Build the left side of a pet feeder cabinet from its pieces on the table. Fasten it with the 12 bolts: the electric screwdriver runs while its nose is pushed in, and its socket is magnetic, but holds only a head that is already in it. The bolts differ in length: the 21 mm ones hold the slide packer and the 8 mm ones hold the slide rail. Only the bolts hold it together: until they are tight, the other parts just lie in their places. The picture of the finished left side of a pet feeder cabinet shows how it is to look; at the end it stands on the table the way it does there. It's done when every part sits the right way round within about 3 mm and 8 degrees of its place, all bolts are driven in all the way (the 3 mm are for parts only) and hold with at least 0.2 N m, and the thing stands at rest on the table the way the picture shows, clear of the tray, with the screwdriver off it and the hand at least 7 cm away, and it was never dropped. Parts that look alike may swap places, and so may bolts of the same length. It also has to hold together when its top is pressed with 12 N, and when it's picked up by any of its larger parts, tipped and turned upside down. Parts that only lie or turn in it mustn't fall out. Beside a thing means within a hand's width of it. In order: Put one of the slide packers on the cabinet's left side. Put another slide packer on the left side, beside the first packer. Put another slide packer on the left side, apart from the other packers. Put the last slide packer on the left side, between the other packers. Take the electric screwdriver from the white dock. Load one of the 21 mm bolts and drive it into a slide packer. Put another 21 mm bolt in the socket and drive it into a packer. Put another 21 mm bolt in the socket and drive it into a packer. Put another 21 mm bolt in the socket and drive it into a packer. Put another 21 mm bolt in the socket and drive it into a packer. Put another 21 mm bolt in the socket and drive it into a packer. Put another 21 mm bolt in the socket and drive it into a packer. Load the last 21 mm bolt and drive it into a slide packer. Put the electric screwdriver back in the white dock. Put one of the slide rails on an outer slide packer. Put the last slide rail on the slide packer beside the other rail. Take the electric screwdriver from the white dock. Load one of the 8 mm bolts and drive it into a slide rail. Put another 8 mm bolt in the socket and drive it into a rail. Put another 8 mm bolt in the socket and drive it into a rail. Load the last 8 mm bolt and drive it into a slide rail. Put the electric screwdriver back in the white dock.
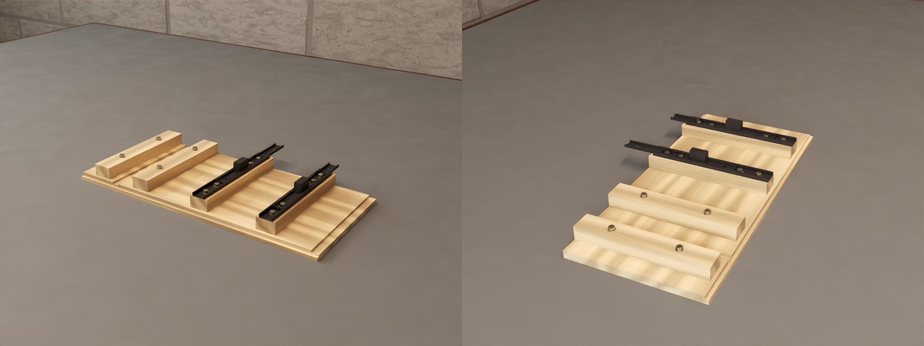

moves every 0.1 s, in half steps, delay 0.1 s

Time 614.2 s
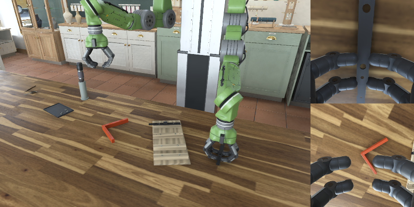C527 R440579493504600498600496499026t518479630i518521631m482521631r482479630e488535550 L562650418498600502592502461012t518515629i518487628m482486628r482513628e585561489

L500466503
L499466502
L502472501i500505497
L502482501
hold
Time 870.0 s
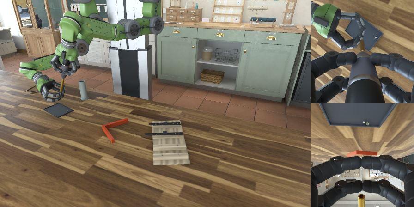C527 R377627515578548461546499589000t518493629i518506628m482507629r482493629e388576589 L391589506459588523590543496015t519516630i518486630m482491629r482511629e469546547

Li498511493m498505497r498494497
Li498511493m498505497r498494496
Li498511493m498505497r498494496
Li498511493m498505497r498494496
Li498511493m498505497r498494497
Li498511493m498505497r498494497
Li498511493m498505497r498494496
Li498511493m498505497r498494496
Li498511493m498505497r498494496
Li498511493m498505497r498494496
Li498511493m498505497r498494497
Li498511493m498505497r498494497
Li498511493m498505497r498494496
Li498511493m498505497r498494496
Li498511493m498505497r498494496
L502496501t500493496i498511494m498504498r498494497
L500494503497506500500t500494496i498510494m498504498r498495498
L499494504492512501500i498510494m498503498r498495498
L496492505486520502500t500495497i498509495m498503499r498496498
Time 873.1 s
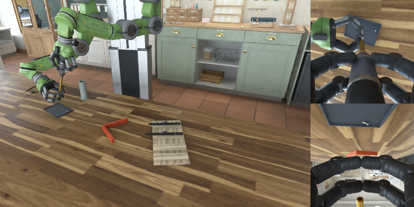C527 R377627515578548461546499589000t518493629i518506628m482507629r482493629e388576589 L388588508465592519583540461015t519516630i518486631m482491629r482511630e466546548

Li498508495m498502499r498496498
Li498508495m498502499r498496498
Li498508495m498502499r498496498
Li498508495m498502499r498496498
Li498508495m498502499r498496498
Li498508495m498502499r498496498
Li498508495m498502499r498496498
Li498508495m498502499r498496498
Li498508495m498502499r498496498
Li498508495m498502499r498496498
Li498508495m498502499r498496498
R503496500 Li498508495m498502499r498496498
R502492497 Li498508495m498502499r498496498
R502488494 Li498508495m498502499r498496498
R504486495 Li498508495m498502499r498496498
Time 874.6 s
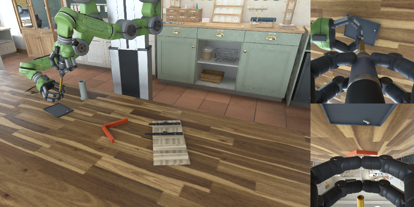C527 R377626514578548461546499589000t518493629i518506628m482507629r482493629e388576589 L388588508465592518583539460015t519516630i518486631m482491629r482511630e466546548

R505486497 Li498508495m498502499r498496498
R506488499 Li498508495m498502499r498496498
R506488499 Li498508495m498502499r498496498
R506490499 Li498508495m498502499r498496498
R504492501 Li498508495m498502499r498496498
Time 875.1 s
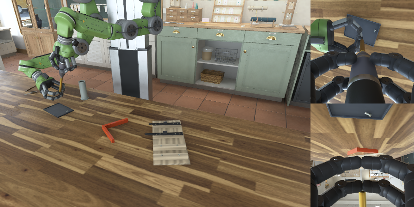C527 R377623513578548461546499589000t518493629i518506628m482507629r482493629e389576589 L388588508465592518583539460015t519516630i518486631m482491629r482511630e466546548

R504494501 Li498508495m498502498r498496498
Li498508496m498502499r498496498
Li498508496m498502499r498496498
R502496501 Li498508496m498502499r498496498
Li498508496m498502499r498496498
R502496501 Li498508496m498502499r498496498
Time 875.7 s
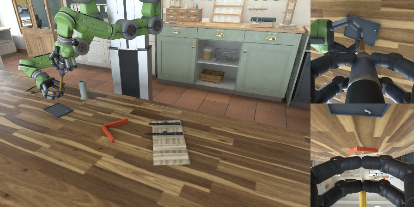C527 R378623513578548461546499589000t518493629i518506628m482507629r482493629e389576589 L388588508465592518583539460015t519516630i518486630m482491629r482511630e466546548

R502496501 Li498508496m498502499r498496498
Li498508496m498502499r498496498
Li498508496m498502499r498496498
R503496500 Li498508496m498502499r498496498
Li498508496m498502499r498496498
R503496502 Li498508496m498502499r498496498
Li498508496m498502499r498496498
R502500501 Li498508496m498502499r498496498
R500504503 Li498508496m498502499r498496498
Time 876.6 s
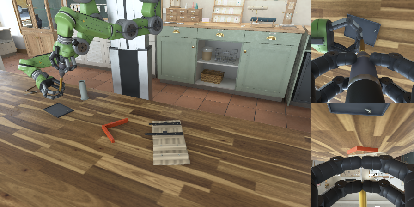C527 R378622513578548461546499589000t518493629i518506628m482507629r482493629e389575589 L389587508465592518583539460015t519516630i518486630m482491629r482511630e466546548

R499510504 Li498508496m498502499r498496498
R496514505 Li498508495m498502498r497496497
R496516505 Li498508495m498502498r497496497
R495518506t500502499i500497499m500498499r500503499 Li498508496m498502499r497496498
R495518506t500503499i500496499m500497499 Li498508496m498502499r498496498
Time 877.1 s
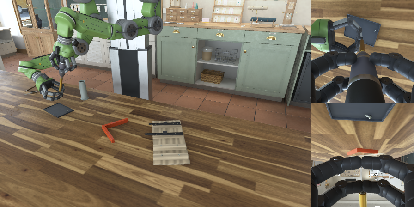C527 R377625514578548461546499589000t518493629i518506628m482506628r482494628e388576589 L388588508465592518583539460015t519516630i518486630m482491629r482511629e466546548

R499512507500500500500 Li498508496m498502499r498496498
R502504507r500504499 Li498508496m498502499r498496498
Rt500503499i500496498 Li498508496m498502499r498496498
Rm500496498 Li498508496m498502499r498496498
Rr500504498 Li498508496m498502499r498496498
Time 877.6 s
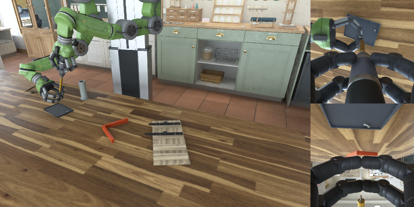C527 R376628515578548461546499589000t518494630i518506630m482506629r482495629e387577588 L388588508465592518583539460015t519516630i518486631m482491629r482511630e466546548

Rt500504498i500495498 Li498508496m498502499r497496498
Li498508496m498502499r497496498
Li498508496m498502499r497496498
Li498508496m498502499r497496498
Li498508496m498502499r497496498
Li498508496m498502499r497496498
Li498508496m498502499r497496498
Li498508496m498502499r497496498
Li498508496m498502499r497496498
Li498508496m498502499r497496498
Li498508496m498502499r497496498
Li498508496m498502499r497496498
Li498508496m498502499r497496498
Li498508496m498502499r497496498
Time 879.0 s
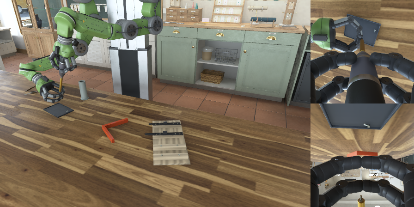C527 R376628515578548461546499589000t518494630i518506630m482506629r482495629e387577588 L388588508465592518583539460015t519516630i518486631m482491629r482511630e466546548

Li497508496m498502499r497496498
Li497508496m498502499r497496498
Li497508496m498502499r497496498
Li497508496m498502499r497496498
Li497508496m498502499r497496498
L504494501i497508496m497502499r497496498
L506490499i497508496m497502499r497496498
L507486501i497508496m497502499r497496498
